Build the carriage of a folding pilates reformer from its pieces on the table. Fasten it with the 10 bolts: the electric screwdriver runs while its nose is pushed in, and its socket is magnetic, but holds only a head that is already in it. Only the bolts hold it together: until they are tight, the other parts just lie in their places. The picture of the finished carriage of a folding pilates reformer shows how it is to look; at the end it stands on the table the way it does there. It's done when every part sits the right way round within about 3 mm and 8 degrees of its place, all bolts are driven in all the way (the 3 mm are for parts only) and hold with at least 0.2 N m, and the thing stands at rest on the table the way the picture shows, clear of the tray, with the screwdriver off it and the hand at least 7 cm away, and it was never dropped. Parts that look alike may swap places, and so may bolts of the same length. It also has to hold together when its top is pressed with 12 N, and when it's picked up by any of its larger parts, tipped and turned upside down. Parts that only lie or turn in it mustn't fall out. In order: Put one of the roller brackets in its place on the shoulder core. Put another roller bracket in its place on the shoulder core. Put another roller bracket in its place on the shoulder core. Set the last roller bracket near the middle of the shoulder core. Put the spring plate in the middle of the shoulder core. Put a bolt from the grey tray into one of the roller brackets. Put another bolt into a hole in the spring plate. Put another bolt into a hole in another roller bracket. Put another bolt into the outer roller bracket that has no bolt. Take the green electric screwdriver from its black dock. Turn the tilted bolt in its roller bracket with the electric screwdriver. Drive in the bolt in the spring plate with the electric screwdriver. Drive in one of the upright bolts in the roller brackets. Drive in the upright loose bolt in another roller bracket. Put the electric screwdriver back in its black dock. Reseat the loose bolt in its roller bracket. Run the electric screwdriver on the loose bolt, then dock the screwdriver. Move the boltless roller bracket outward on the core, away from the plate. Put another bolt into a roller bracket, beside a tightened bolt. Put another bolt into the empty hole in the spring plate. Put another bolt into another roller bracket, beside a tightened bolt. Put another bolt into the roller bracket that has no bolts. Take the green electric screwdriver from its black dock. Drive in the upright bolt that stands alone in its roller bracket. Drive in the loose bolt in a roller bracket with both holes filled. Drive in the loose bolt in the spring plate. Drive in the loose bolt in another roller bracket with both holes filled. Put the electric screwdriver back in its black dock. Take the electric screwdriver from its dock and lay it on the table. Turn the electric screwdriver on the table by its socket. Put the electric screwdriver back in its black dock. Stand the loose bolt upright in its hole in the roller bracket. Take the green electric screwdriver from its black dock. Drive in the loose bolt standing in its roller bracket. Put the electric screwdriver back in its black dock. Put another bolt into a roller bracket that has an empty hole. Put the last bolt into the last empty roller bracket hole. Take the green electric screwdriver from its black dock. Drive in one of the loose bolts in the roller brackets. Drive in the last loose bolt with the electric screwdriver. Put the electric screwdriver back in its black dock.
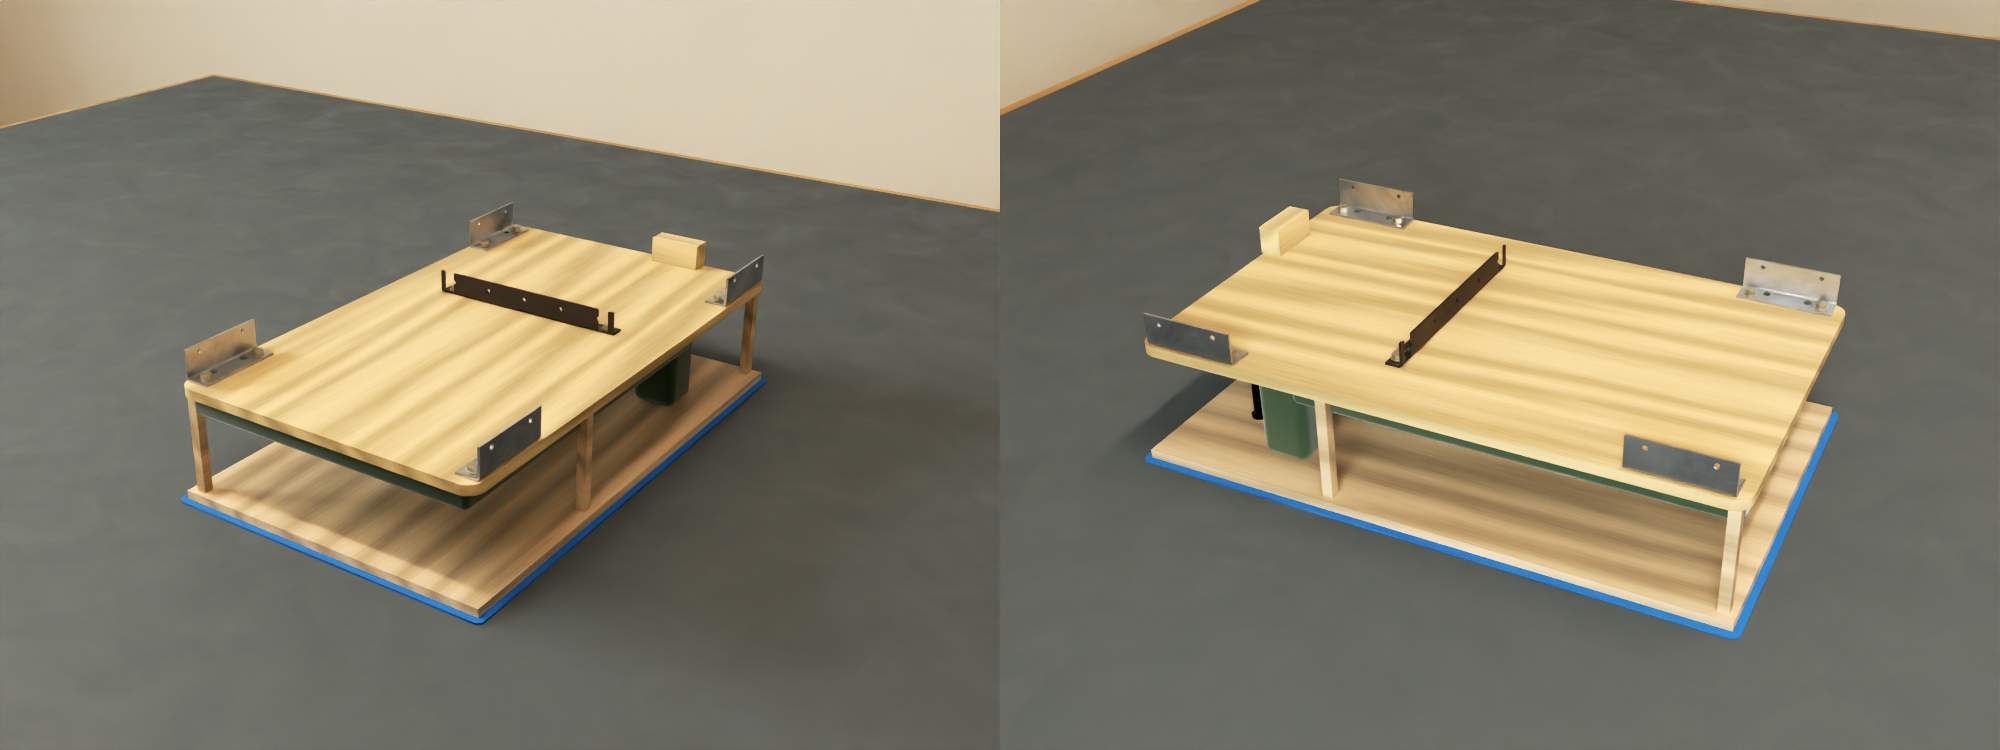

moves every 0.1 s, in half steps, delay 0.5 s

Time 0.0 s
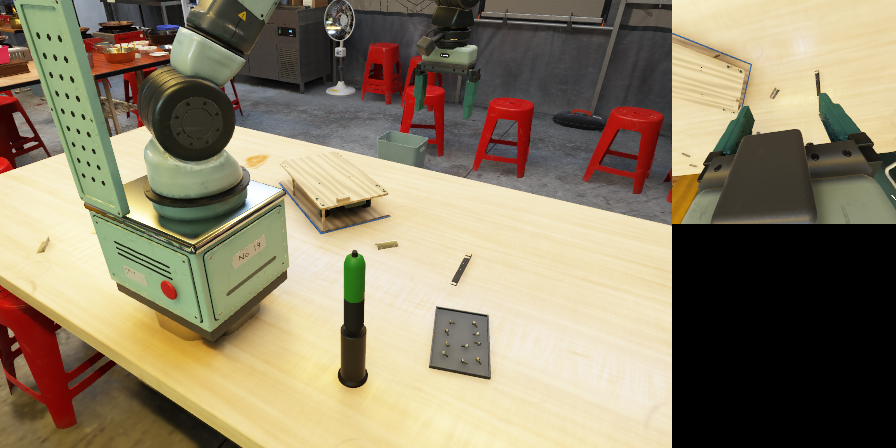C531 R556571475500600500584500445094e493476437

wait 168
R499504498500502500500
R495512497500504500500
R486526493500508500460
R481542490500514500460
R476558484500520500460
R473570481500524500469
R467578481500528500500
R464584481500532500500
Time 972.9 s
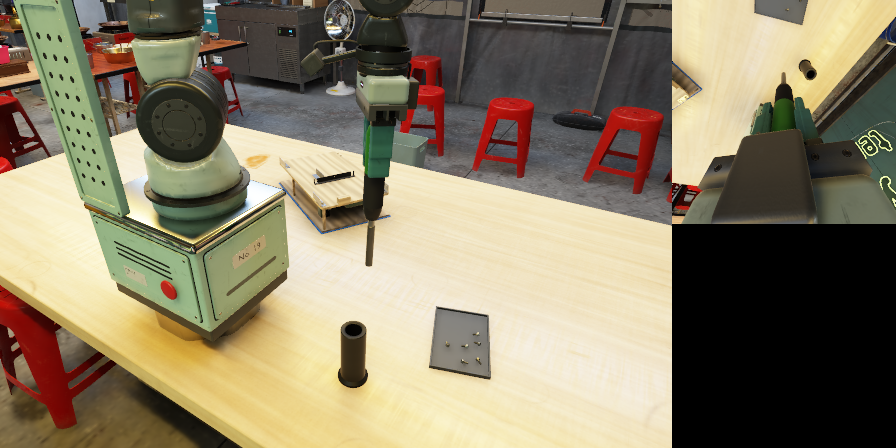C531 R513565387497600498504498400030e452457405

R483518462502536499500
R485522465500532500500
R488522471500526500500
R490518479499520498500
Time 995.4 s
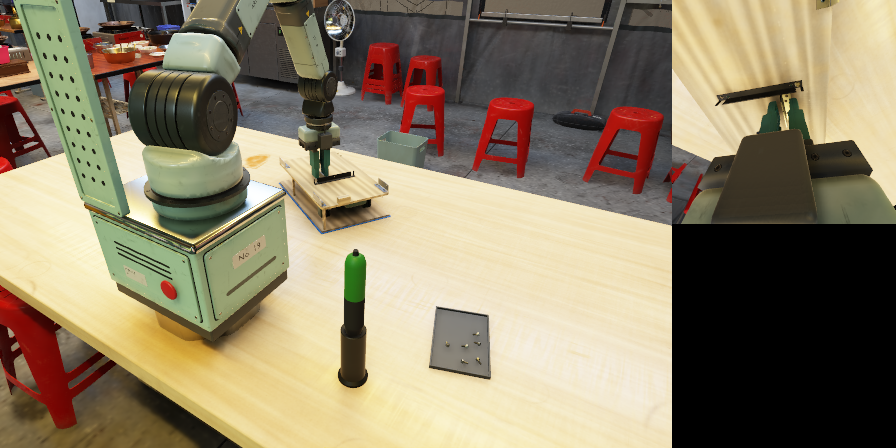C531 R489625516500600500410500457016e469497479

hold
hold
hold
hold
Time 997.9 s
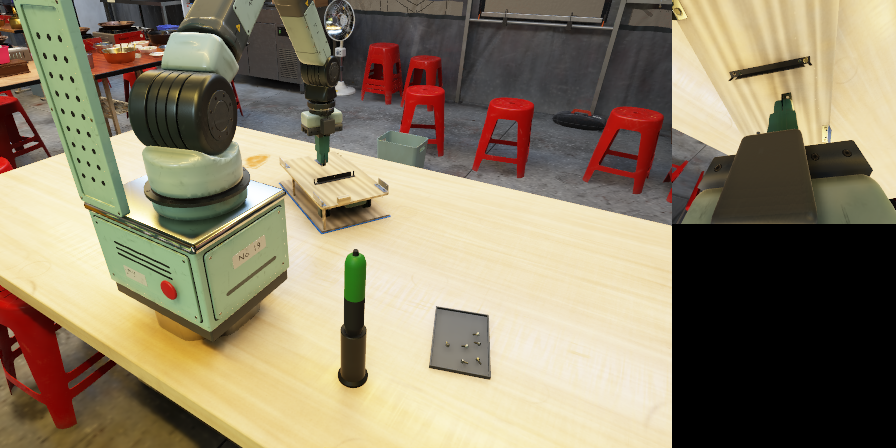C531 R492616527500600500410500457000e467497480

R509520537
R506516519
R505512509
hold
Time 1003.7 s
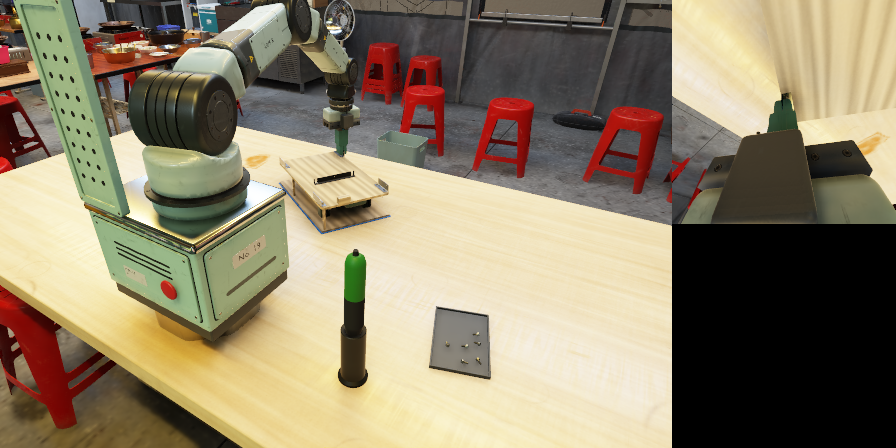C531 R504625556500600500409500457000e473527492

hold
hold
hold
hold
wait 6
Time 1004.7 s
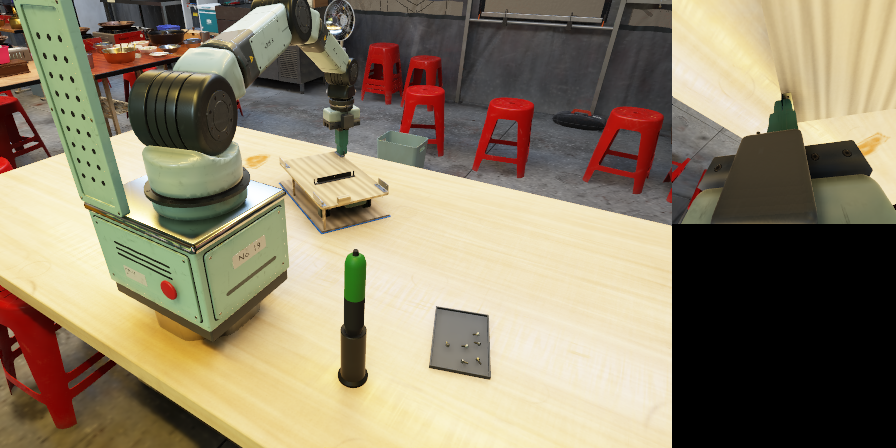C531 R504625556500600500409500458000e473527492

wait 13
R498502501
R497502500
R497504500
hold
hold
hold
hold
hold
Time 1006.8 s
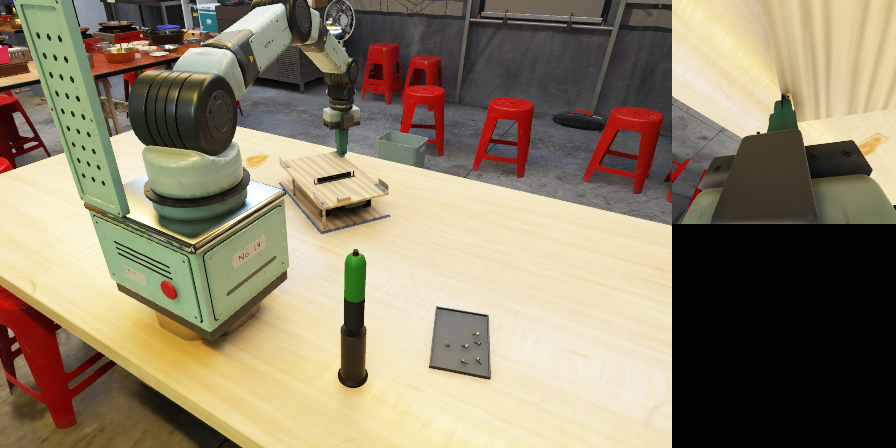C531 R504625556500600500409500458000e473527492

hold
hold
hold
hold
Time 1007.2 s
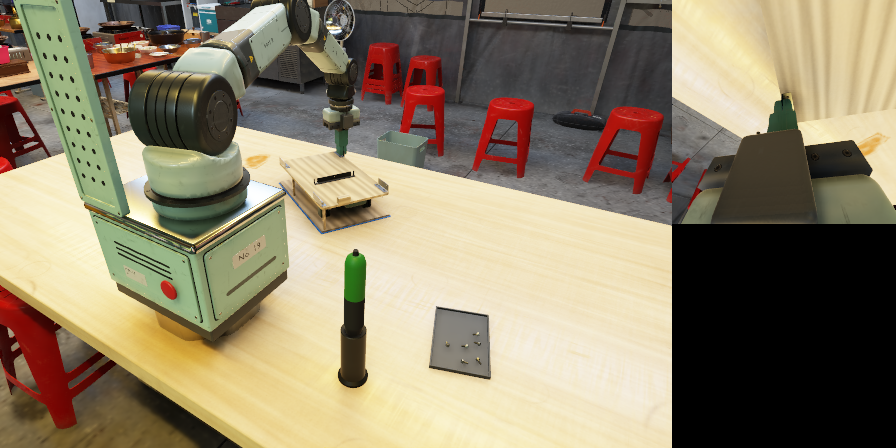C531 R504625556500600500409500458000e473527492

hold
hold
hold
hold
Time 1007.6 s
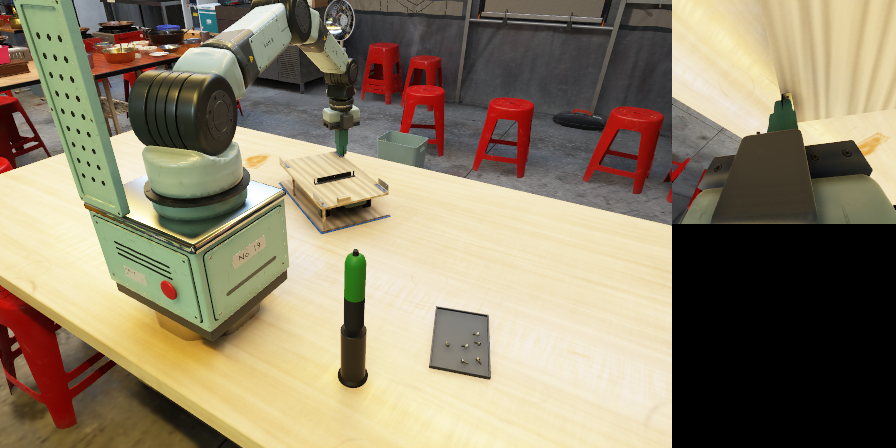C531 R504625556500600500409500458000e473527492

hold
hold
hold
hold
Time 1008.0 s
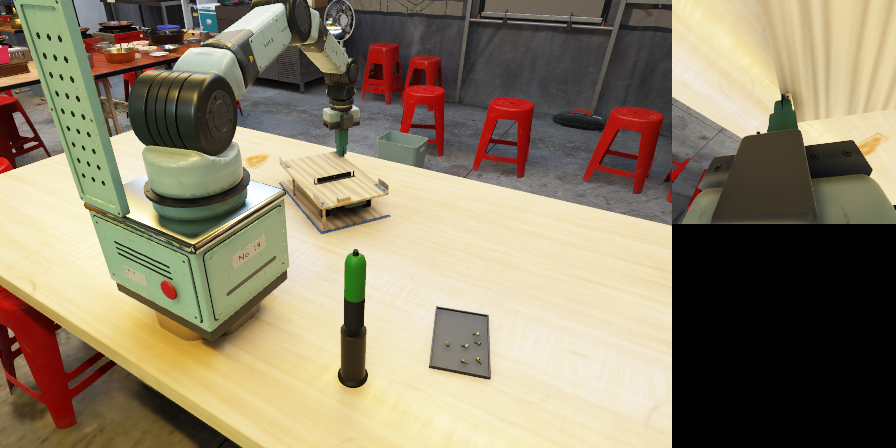C531 R504625556500600500409500458000e473527492

hold
hold
hold
hold
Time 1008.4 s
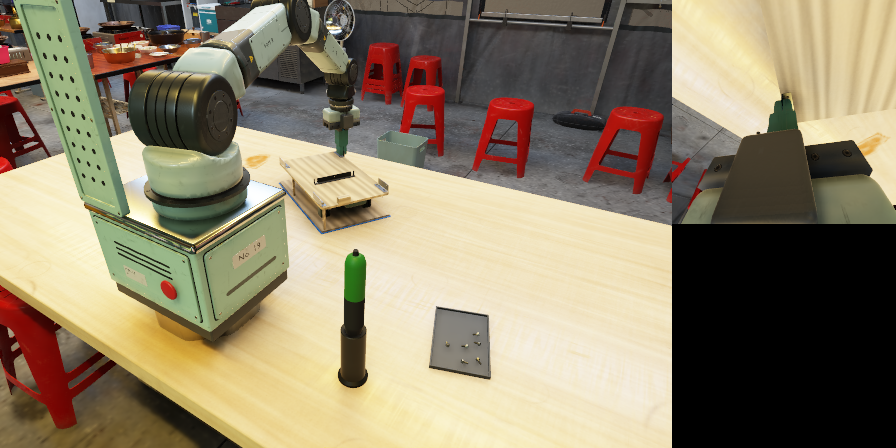C531 R504625556500600500409500458000e473527492

hold
hold
R499502498500500500514
R497502500500500500507
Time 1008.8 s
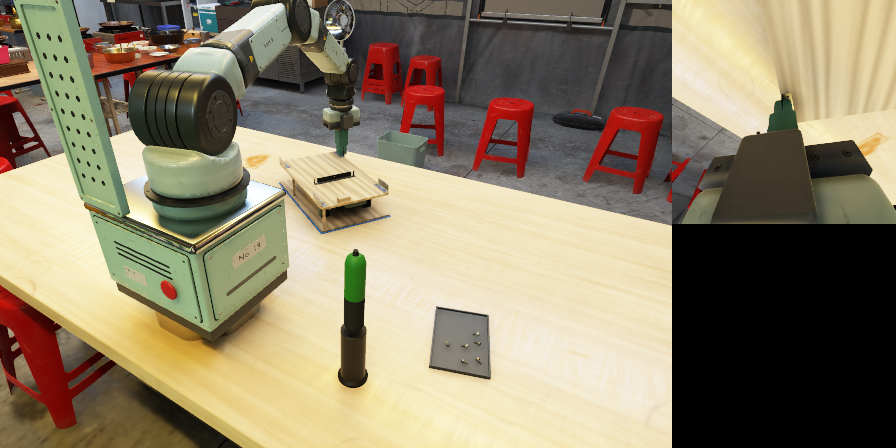C531 R504625556500600500409500458000e473527492

hold
R500500500
hold
hold
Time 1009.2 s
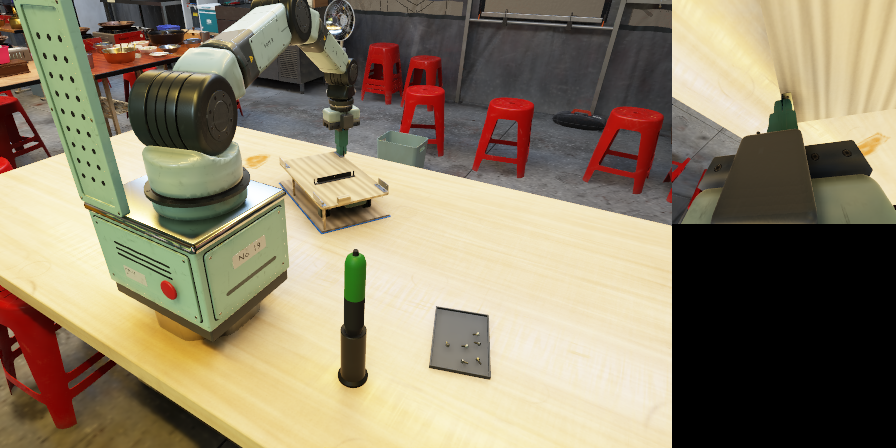C531 R504625556500600500409500458000e473527492

R500500500500500500508
hold
hold
hold
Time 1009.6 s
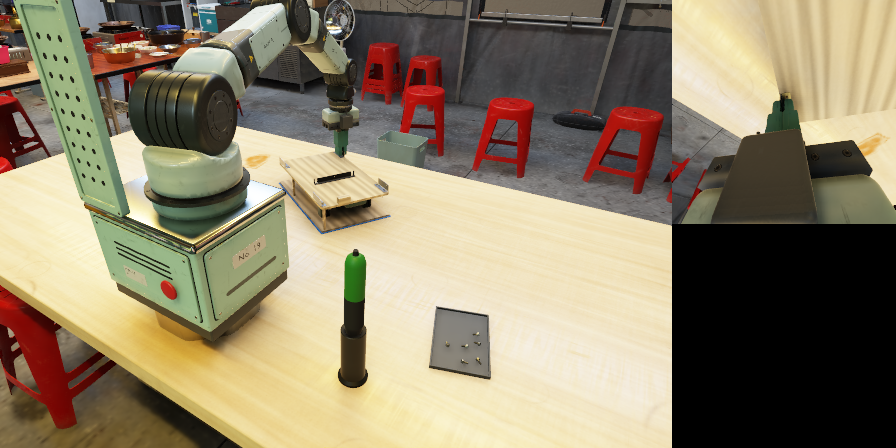C531 R504626556500600500409500458004e473527492

R500500500500500500508
R500496500
R501492502500500500524
R501482502
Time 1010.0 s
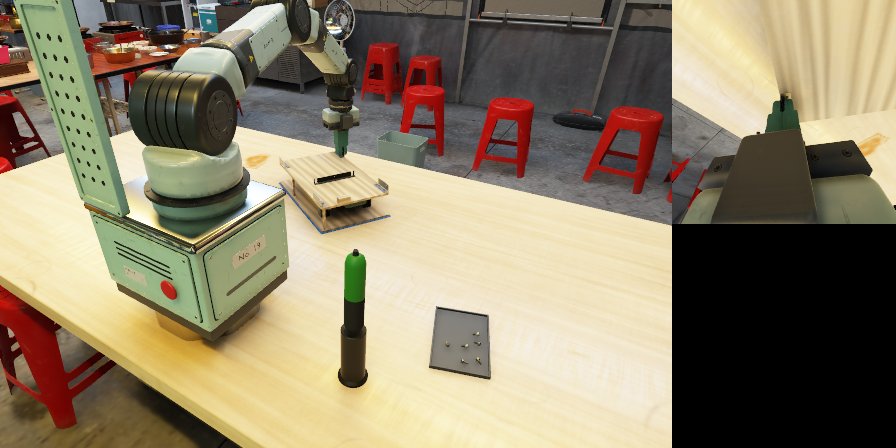C531 R504626556500600500409500458011e473527492

R501472502e505482493
R500466500
R502470499
R500480500
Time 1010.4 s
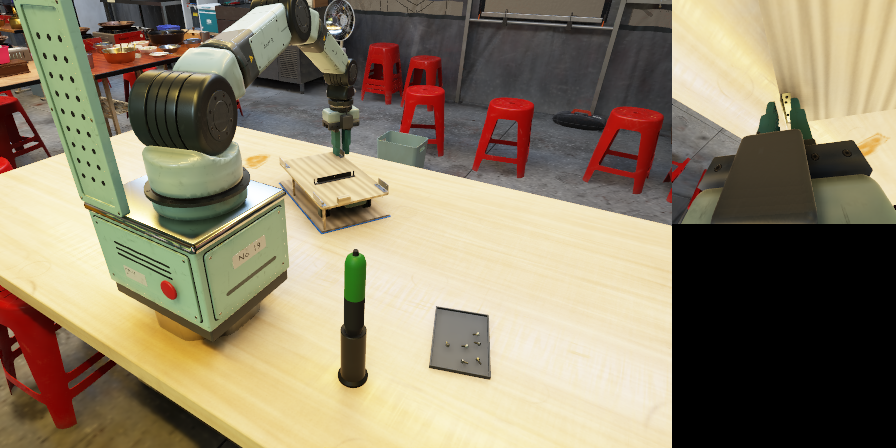C531 R504625556500600500409500458027e473527492

R500490500
hold
hold
hold
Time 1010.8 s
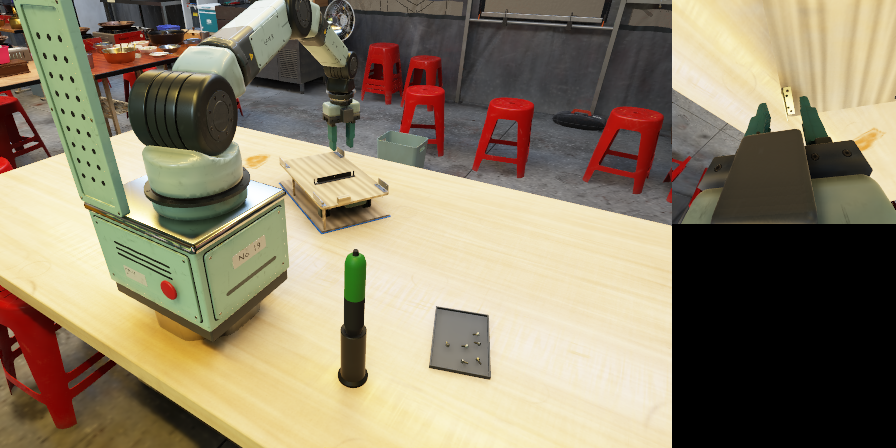C531 R504620557500600500409500458044e473523491

hold
hold
hold
hold
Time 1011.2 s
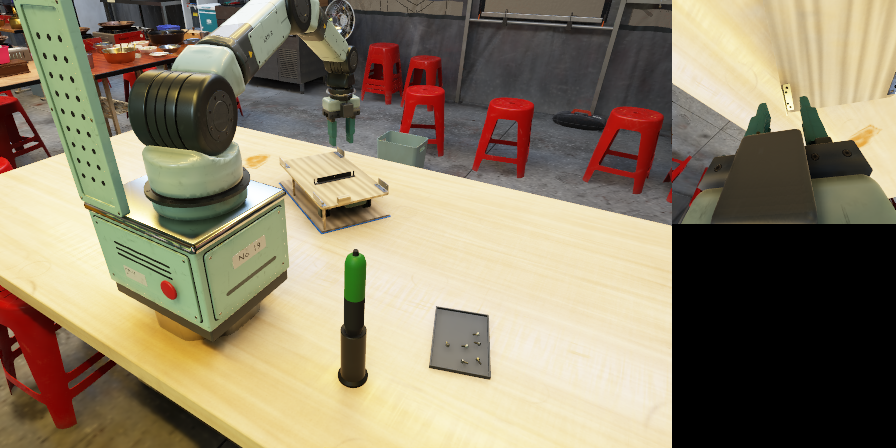C531 R504618556500600500409500458044e473522491

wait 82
R502498499
R505492493498500501500
R511484482498502504483
R521478469497502505500
R534474454497502508500
R548472439494502511500
R554472429493504514500
R551474418493504517500
R548476413495504518500
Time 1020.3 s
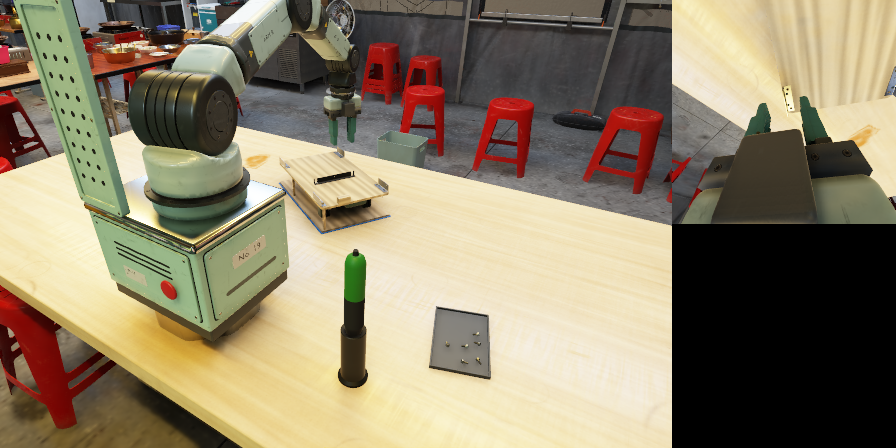C531 R506616554498600499409498458034e475519489

R550480411497504518500
R553486409499504520500
R547486408499504520500
R544486408501506520500
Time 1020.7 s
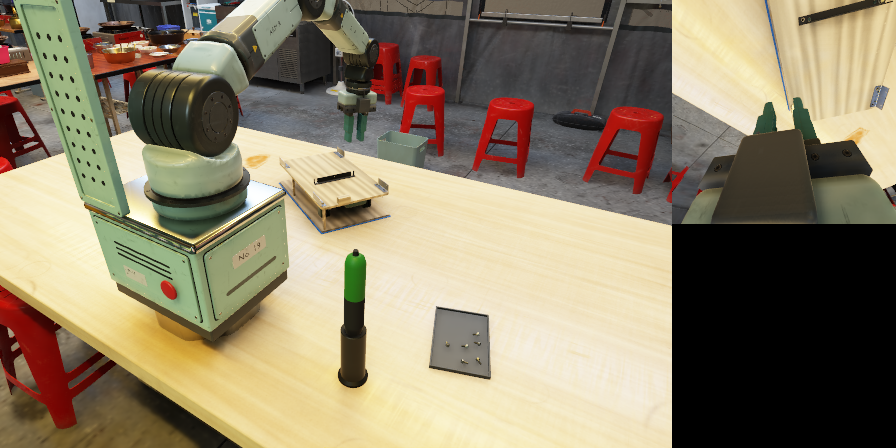C531 R516610541490599495409489460027e484512482

R539486410504506520500
R538490406506506519500
R533492404507506520500
R528496407509508519500e549488431
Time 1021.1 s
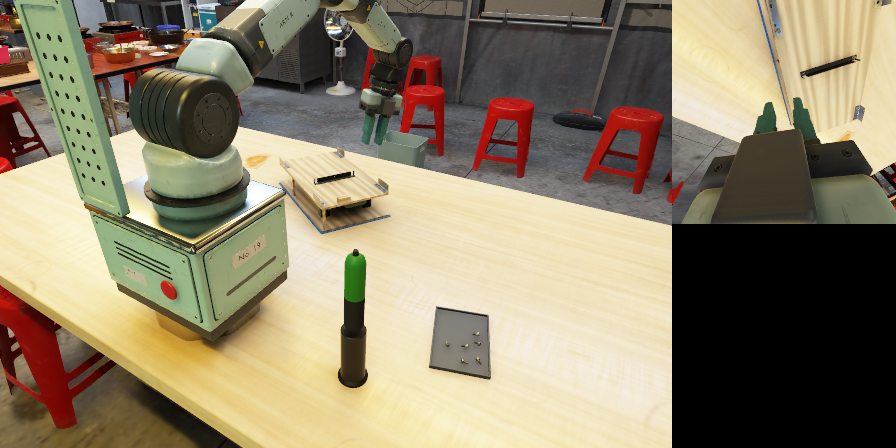C531 R526606522477597494410476463027e495507472

R528494404511508519500
R523494405514508517500
R522498401517510517500
R518500405519510515500
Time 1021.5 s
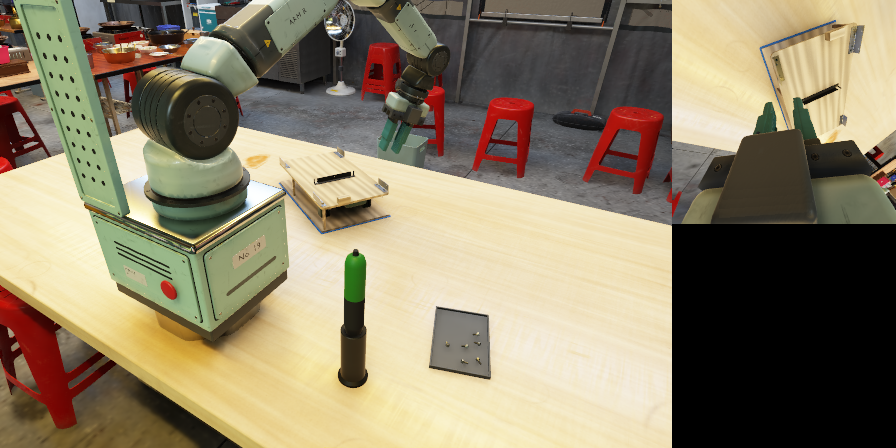C531 R534604503463593499413465466027e505503460

R518500402519512515500
R515502405522512513500
R515506405523512511500
R512508407525514510500
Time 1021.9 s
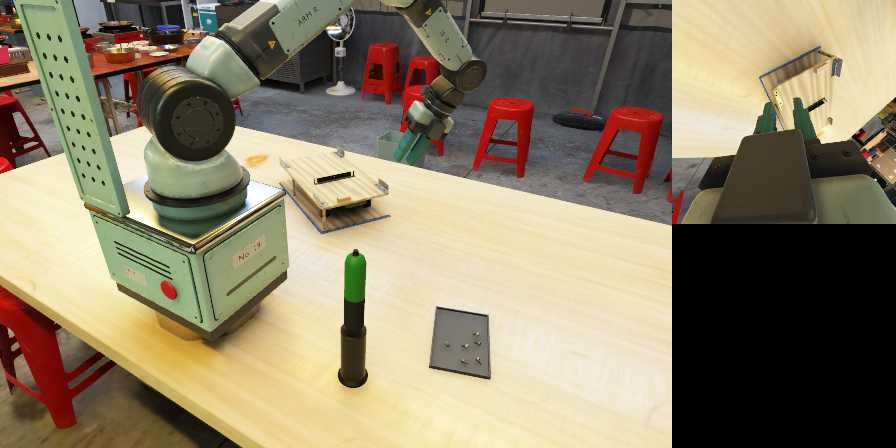C531 R540603483452587509416457467027e514500444

R509510407527516506500
R508510408527516503500
R509510407528516502500
R508512406528518499500
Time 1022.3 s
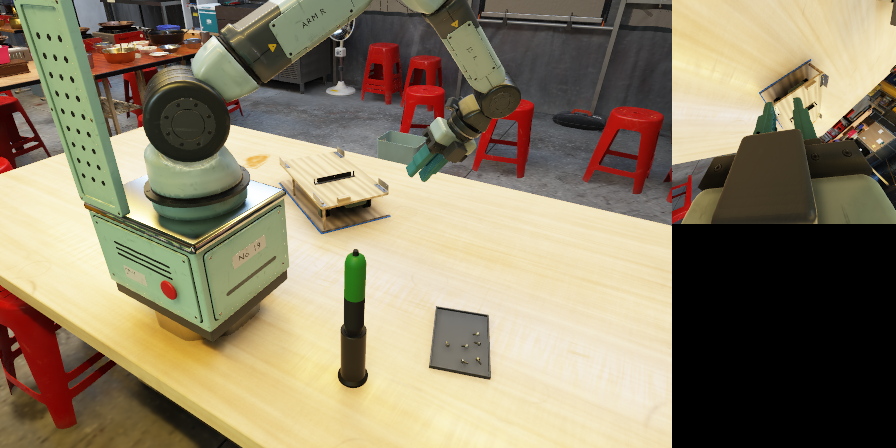C531 R544603463445579527418453468027e521500426

R503516407529520496500
R502522408529520493500
R503528410529522491500e495538390
R502534408528524489500
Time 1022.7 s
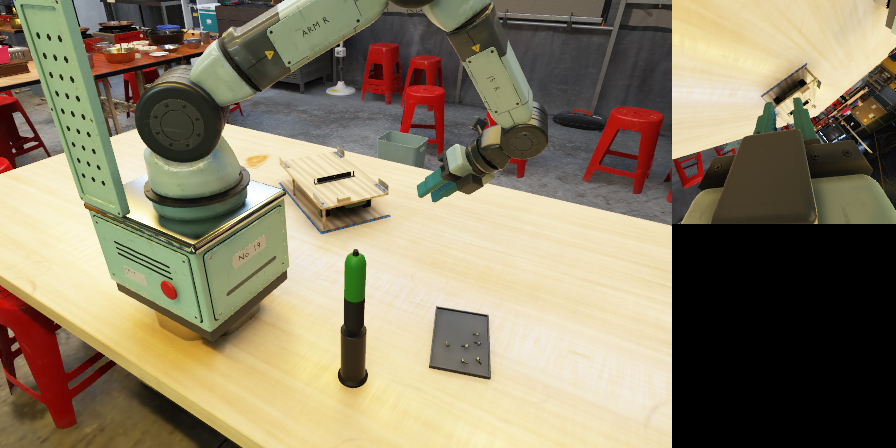C531 R546605444446569547416456468027e525503407

R502532411525524486500
R501532416524522485500
R501536419522524483500
R501540425520524480500
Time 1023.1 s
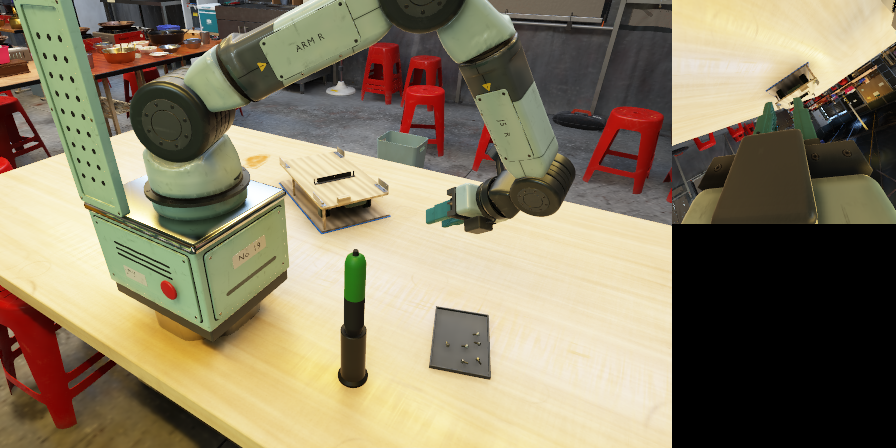C531 R547609424456559568410466472027e525509385

R500546421517526480500
R498548428515524481500
R496552437512520484500
R496550456509514486500
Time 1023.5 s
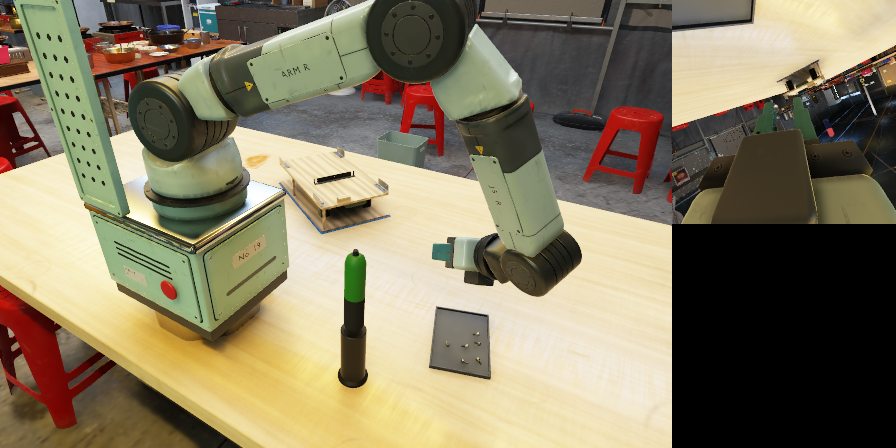C531 R547616406475548584404479483027e521519365

R495546467505510490500
R496536480503508495500
R499526490
R500514500
